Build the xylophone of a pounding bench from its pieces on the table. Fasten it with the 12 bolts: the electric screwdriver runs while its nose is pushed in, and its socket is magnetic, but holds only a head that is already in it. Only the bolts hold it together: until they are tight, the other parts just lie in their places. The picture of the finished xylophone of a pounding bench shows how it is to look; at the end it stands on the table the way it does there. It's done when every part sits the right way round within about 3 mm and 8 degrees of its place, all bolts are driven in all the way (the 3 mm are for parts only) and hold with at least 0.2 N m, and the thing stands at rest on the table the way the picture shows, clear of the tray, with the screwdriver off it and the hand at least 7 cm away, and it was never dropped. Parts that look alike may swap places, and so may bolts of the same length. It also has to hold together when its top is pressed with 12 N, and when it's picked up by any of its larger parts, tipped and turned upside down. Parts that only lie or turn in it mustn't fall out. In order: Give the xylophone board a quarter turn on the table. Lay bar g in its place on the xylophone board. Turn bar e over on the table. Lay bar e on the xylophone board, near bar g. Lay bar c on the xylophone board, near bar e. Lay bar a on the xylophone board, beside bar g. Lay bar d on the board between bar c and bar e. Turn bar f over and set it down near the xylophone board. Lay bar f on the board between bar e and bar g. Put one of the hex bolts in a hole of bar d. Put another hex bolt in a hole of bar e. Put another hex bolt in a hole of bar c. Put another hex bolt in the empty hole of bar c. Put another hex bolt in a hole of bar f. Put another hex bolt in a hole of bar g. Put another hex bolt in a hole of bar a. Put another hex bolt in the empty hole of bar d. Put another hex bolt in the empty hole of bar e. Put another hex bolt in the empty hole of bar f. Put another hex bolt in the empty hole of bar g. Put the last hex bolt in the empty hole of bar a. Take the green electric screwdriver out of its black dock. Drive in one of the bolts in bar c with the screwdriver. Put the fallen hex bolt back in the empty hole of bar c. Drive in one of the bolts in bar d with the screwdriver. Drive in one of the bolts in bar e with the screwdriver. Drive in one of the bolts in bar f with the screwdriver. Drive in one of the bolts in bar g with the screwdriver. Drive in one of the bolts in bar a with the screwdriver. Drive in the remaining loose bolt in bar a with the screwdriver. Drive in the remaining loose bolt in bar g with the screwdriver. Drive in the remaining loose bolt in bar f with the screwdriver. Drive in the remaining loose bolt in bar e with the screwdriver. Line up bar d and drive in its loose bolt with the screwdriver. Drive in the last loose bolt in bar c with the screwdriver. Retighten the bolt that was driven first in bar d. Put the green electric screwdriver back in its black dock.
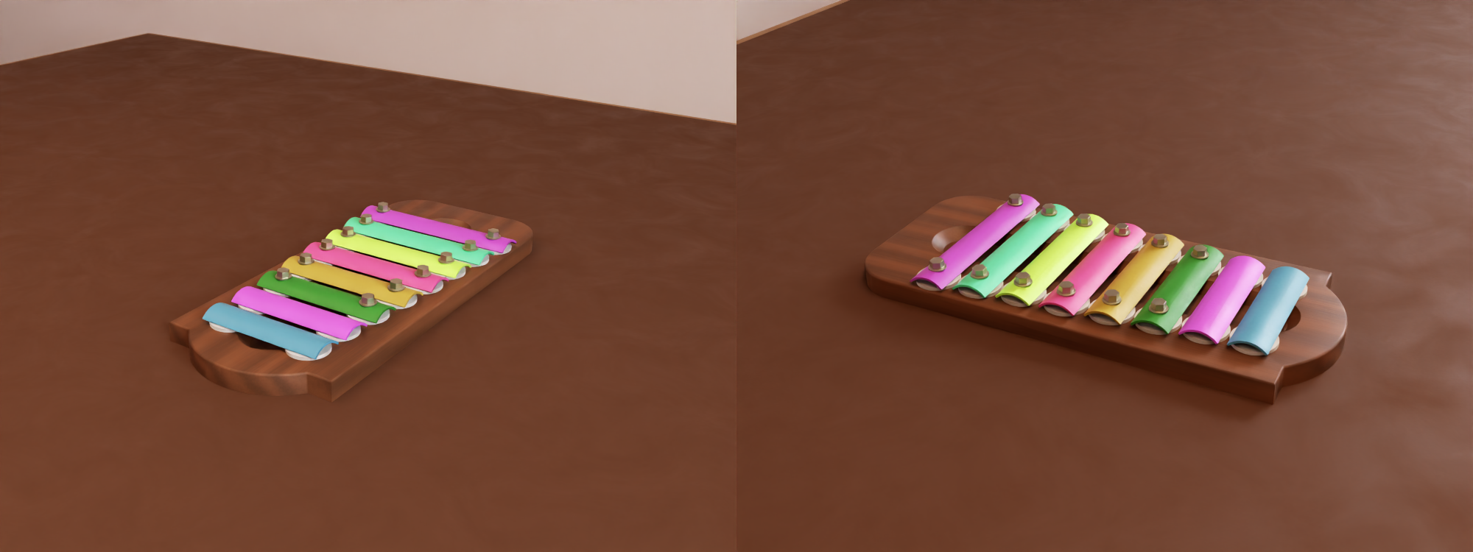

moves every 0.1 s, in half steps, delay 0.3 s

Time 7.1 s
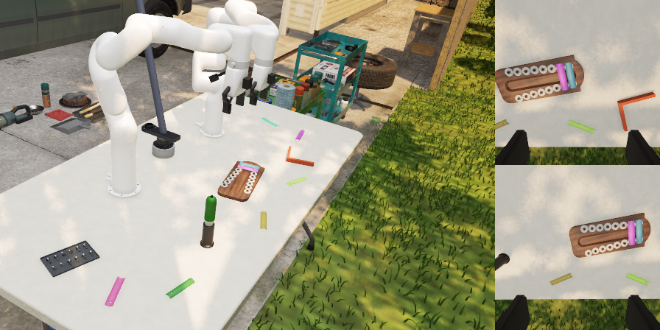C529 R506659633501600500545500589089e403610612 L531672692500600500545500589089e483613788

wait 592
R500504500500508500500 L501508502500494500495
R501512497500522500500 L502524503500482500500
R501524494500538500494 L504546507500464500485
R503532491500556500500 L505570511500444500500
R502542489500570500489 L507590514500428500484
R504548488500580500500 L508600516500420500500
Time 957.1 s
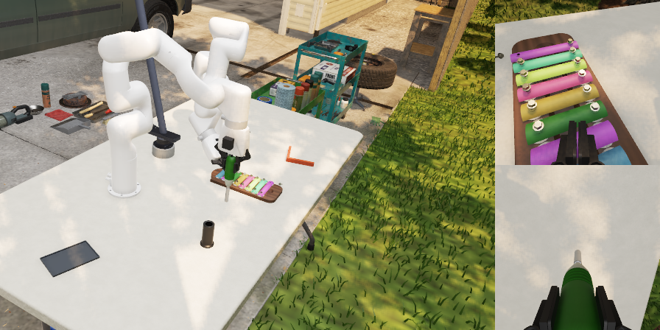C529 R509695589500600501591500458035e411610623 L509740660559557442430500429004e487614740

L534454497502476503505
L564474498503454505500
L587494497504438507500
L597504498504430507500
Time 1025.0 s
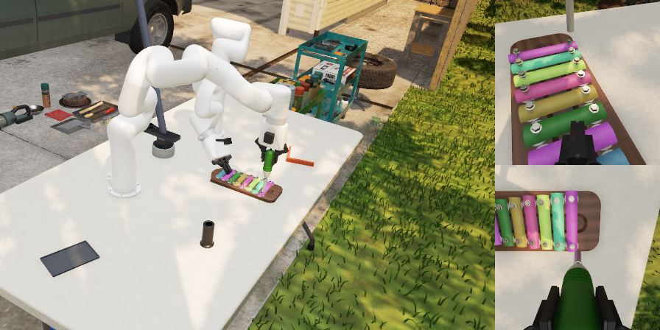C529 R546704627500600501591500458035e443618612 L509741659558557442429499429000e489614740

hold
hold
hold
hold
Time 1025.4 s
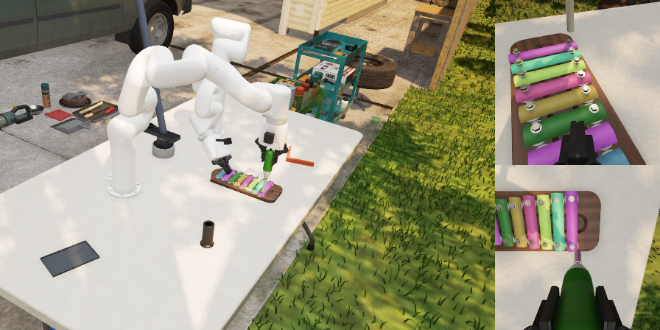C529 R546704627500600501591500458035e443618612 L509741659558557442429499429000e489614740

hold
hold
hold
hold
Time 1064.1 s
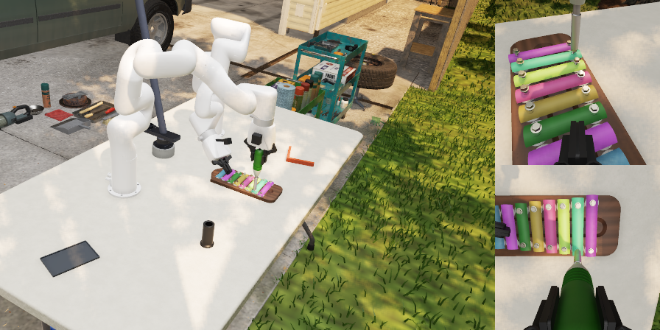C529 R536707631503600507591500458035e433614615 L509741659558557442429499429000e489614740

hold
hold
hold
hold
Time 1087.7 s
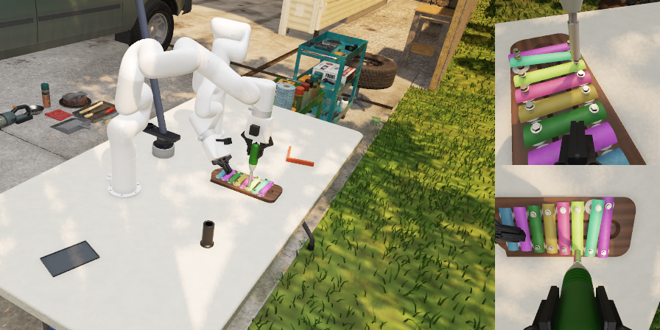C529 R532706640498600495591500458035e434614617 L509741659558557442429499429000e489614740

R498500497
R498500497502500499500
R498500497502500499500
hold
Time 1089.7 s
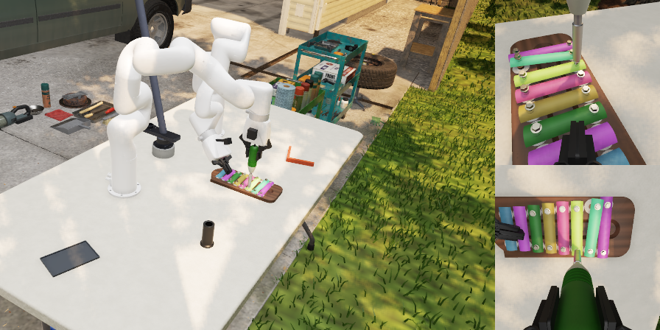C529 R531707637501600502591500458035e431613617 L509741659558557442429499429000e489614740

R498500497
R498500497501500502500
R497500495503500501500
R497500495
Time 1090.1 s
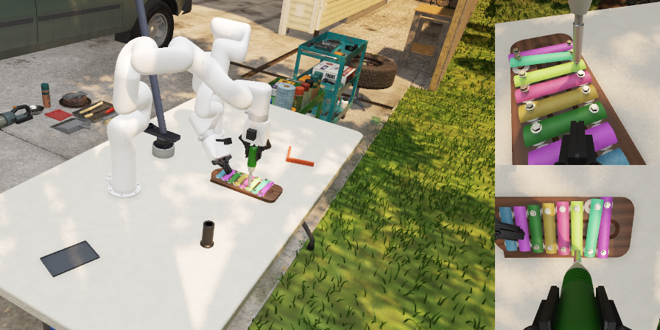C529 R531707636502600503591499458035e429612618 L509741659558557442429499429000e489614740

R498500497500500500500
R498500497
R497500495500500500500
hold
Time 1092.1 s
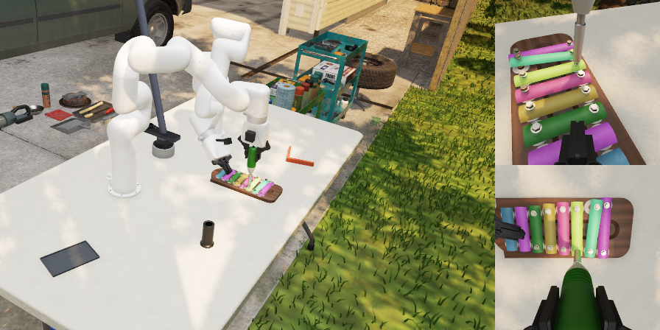C529 R530707635504600507591500458035e428612618 L509741659558557442429499429000e489614740

hold
hold
hold
hold
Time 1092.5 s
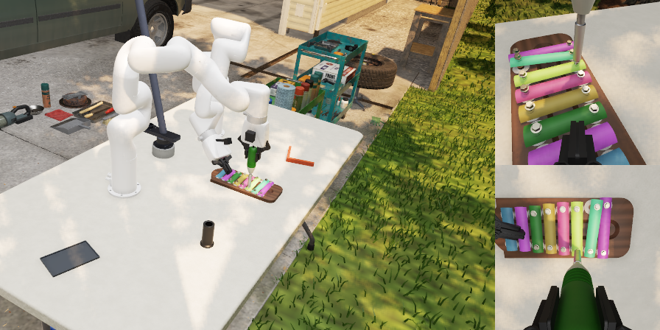C529 R530707635504600507591500458035e428612618 L509741659558557442429499429000e489614740

hold
hold
hold
hold
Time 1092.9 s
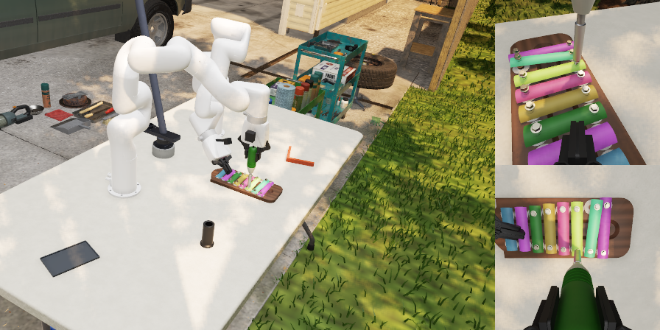C529 R530707635504600507591500458035e428612618 L509741659558557442429499429000e489614740

hold
hold
hold
hold
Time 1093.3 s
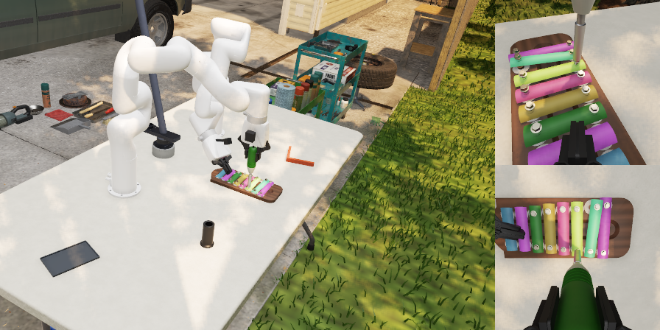C529 R530707635504600507591500458035e428612618 L509741659558557442429499429000e489614740

hold
hold
hold
hold
hold
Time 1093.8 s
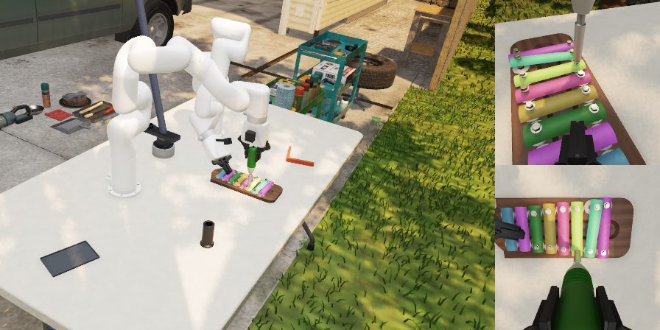C529 R530707635504600507591500458035e428612618 L509741659558557442429499429000e489614740

hold
hold
hold
hold
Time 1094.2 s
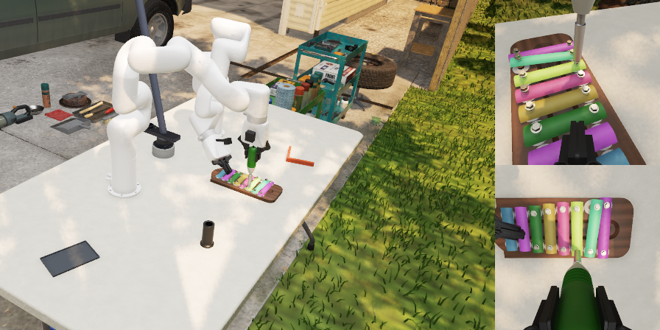C529 R530707635504600507591500458035e428612618 L509741659558557442429499429000e489614740

hold
hold
hold
hold
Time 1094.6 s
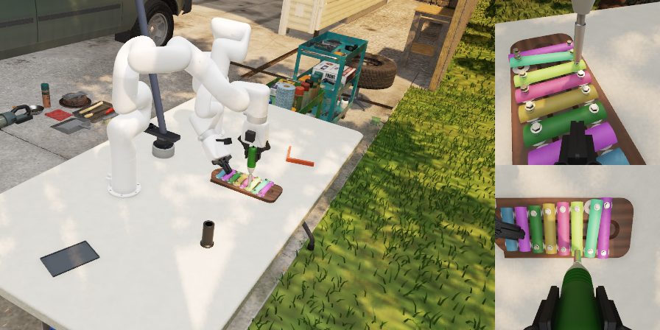C529 R530707635504600507591500458035e428612618 L509741659558557442429499429000e489614740

hold
hold
hold
hold
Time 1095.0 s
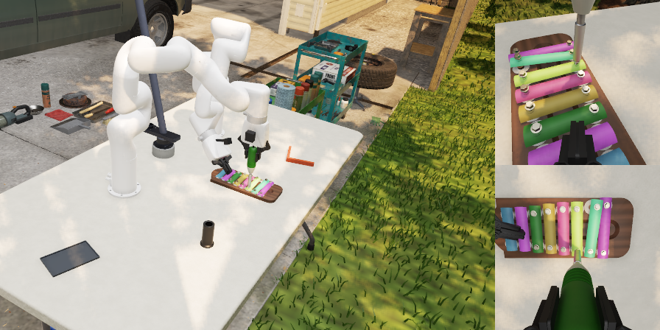C529 R530707635504600507591500458035e428612618 L509741659558557442429499429000e489614740

hold
hold
hold
hold
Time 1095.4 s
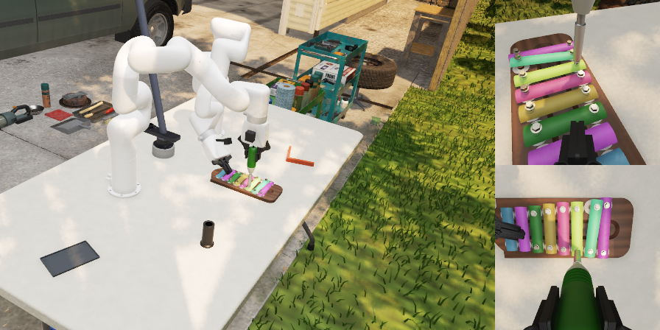C529 R530707635504600507591500458035e428612618 L509741659558557442429499429000e489614740

hold
hold
hold
R498502497
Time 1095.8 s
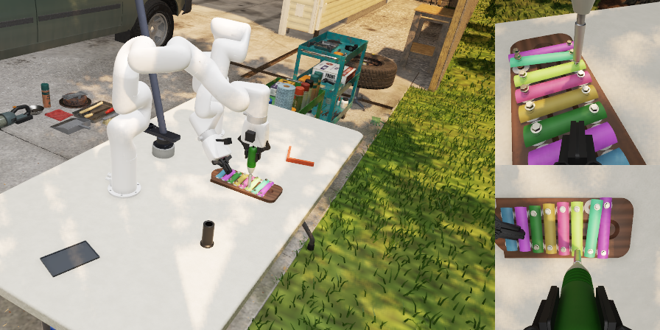C529 R530707635504600507591500458035e428612618 L509741659558557442429499429000e489614740

R497506495502500499500
R496508493503500498500
R497512495503500498500
R498506497502500499500
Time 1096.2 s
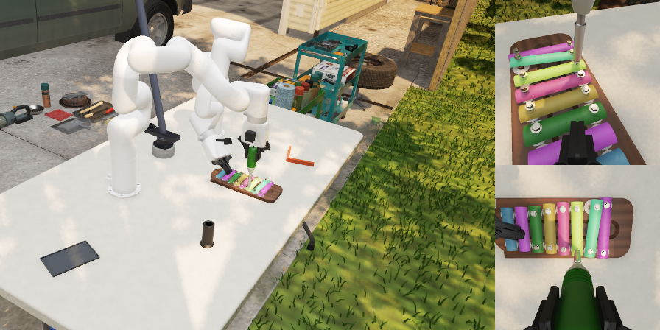C529 R530707635504600507591500458035e428612618 L509741659558557442429499429000e489614740

hold
R499504498
hold
hold
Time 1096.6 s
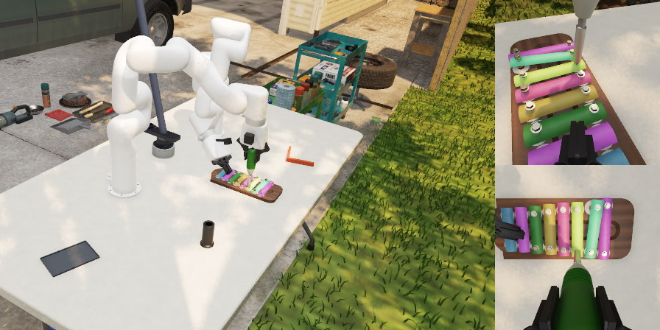C529 R529708634505599511591500458035e427612618 L509741659558557442429499429000e489614740

hold
hold
hold
hold
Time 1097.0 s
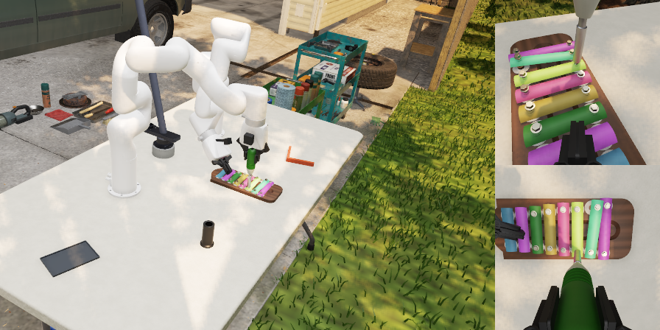C529 R529708633505599511591500458035e427612618 L509741659558556442429499429000e489615740

R501504502
R502504506496500501500
R504502509494500502500
R505500511492500503500
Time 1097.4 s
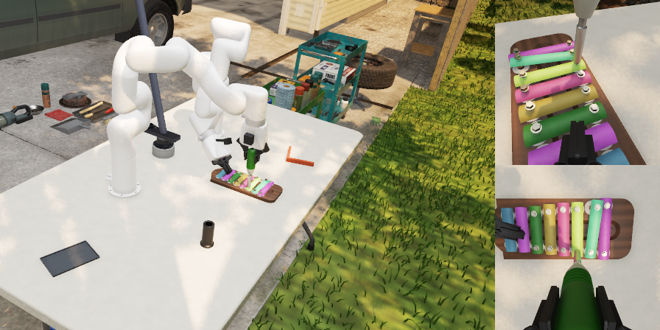C529 R529708633505599511591500458035e427612618 L509741659558557442429499429000e489615740

R504500509492500503500
R504502509494500502500
R505500511494500502500
R505498511492500503500
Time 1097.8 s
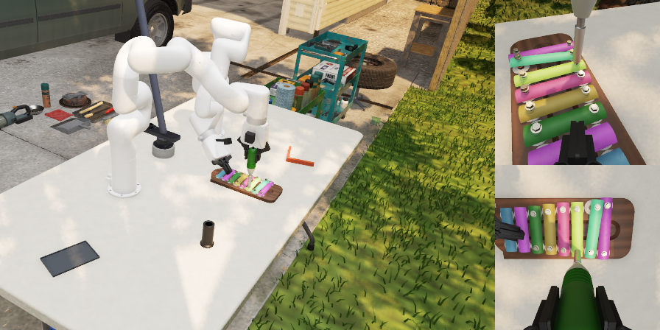C529 R530708635503600508591500458035e428612618 L509741659558557442429499429000e489615740

R503498512494498502500
R503500508497498502500
R503502505498500501500
R501506504
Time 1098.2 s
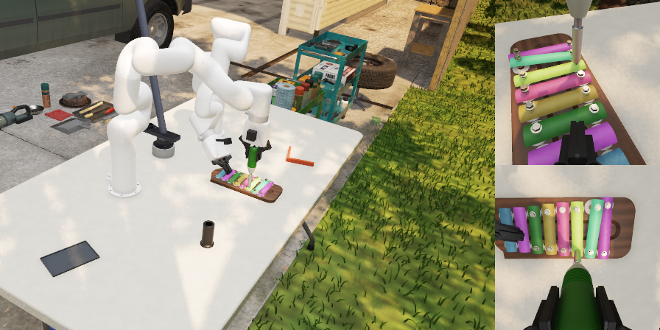C529 R531708637501600503591500458035e431613617 L509741659558557442429499429000e489614740

R499508503
R500510500
R500510500
R500510500
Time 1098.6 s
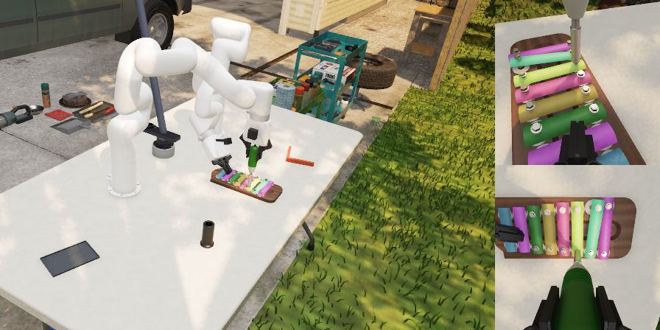C529 R531708638500600500591500458035e432613617 L509741659558556442429499429000e489615740

R500510500
hold
R500510500
hold
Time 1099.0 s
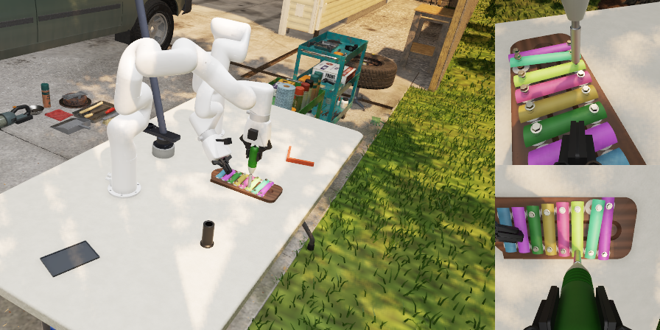C529 R531708638500600500591500458035e432613617 L509741659558556442429499429000e489615740

R500510500
hold
R499510498
R499512498
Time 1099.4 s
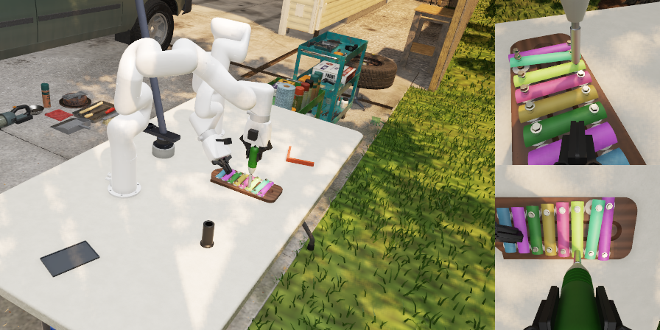C529 R531709638500600500591500458035e433613617 L509741659558556442429499429000e489615740

hold
R498512501
hold
hold
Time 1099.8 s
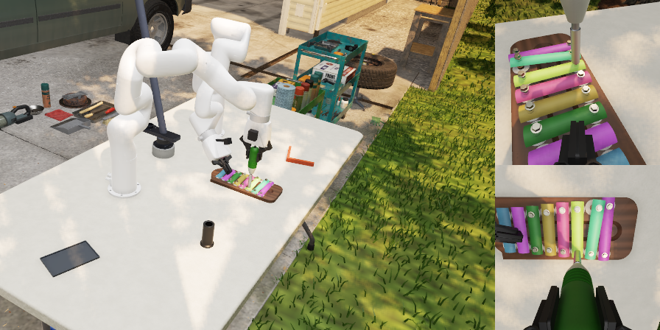C529 R531709638500600500591500458035e433613617 L509741659558556442429499429000e489615740

R499512498
hold
hold
R497512499
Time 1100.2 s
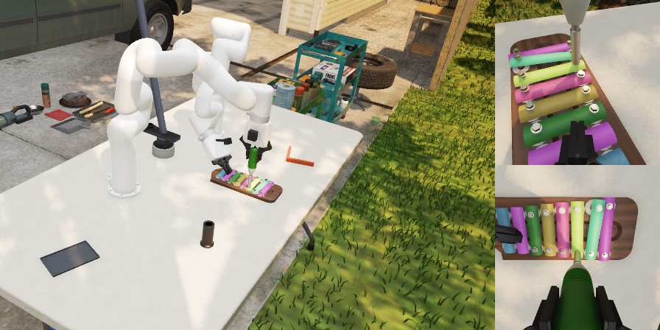C529 R531709638500600500591500458035e433613617 L509741659558556442429499429000e489615740

R498512501
R498514501
hold
R499514498
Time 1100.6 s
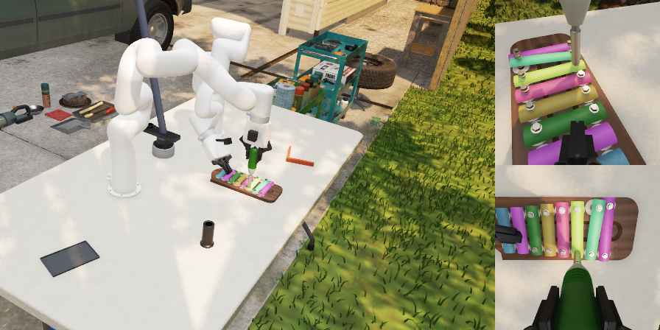C529 R531710638500600500591500458035e433613617 L509741659558556442429499429000e489615740

hold
R499514498
R497514499
hold
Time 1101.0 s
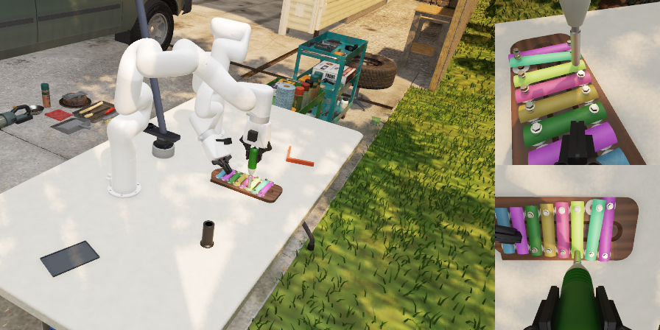C529 R531710638500600500591500458035e433613617 L509741659558556442429499429000e489615740

hold
hold
hold
hold
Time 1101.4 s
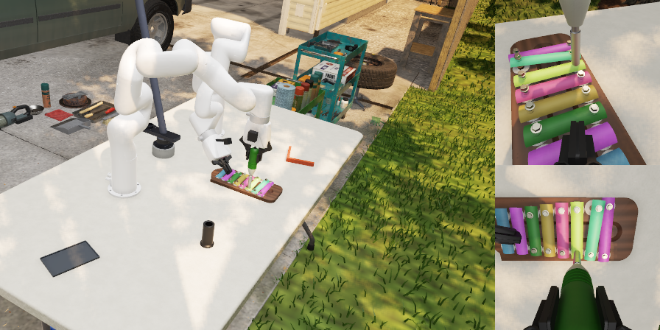C529 R532710638500600500591500458036e433613617 L509741659558556442429499429000e489615740

hold
hold
hold
hold
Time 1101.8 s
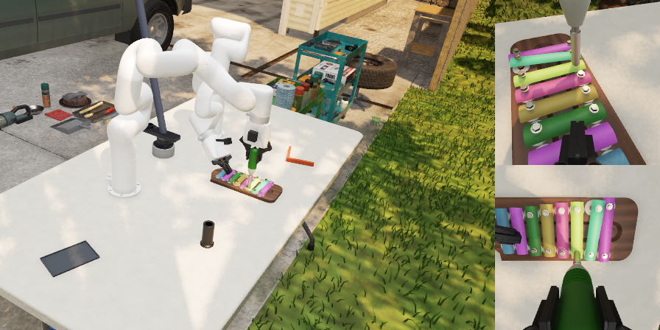C529 R532710638500600500591500458036e433613617 L509741659558556442429499429000e489615740

hold
hold
hold
hold
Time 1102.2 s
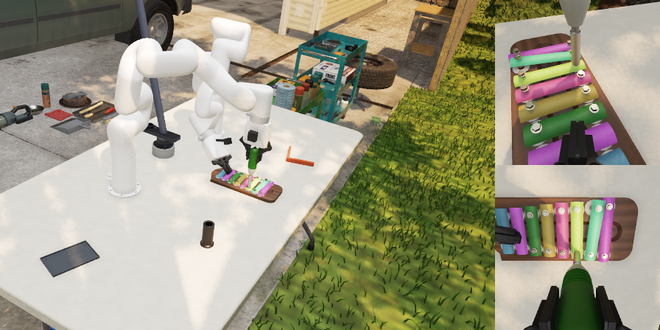C529 R532710638500600500591500458036e433613617 L509741659558556442429499429000e489615740

hold
hold
hold
hold
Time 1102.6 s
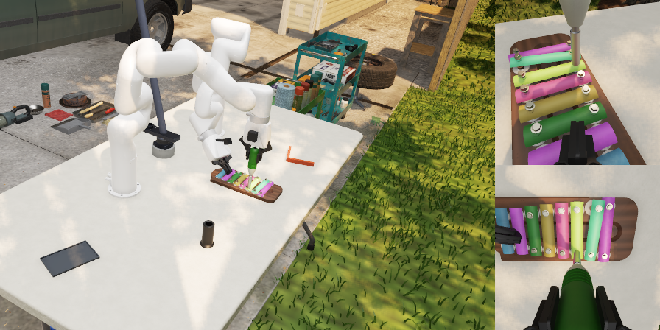C529 R532710638500600500591500458036e433613617 L509741659558556442429499429000e489615740

hold
hold
hold
hold
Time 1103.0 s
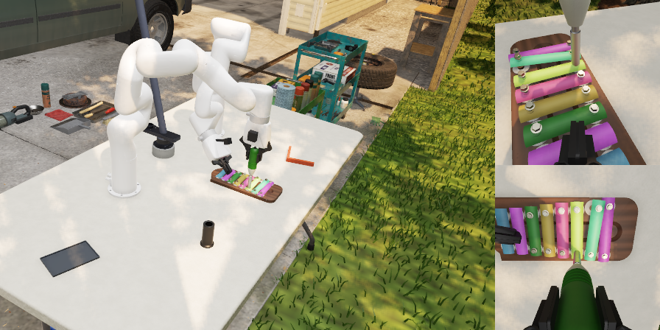C529 R532710638500600500591500458036e433613617 L509741659558556442429499429000e489615740

hold
hold
hold
hold
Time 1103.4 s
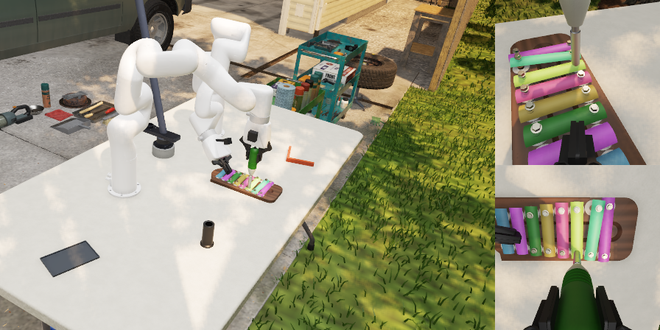C529 R532710638500600500591500458036e433613617 L509741659558556442429499429000e489615740

hold
hold
hold
hold
